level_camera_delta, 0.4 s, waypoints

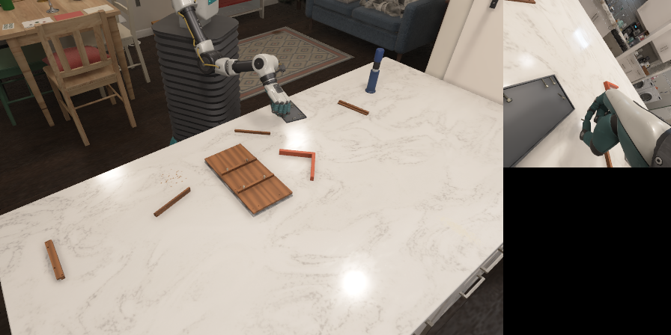R 103 803 1195, -10 98 -19, 69 -7 -72, 0, tips 18 39 106, 19 52 108, 7 43 71, -10 40 64, -21 39 58. Base. Camera 832, -1 67 74, 100 1 0

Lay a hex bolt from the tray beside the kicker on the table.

R470490460490468513501t499500500i500499500m500500500r500500500l500500500 B499500500
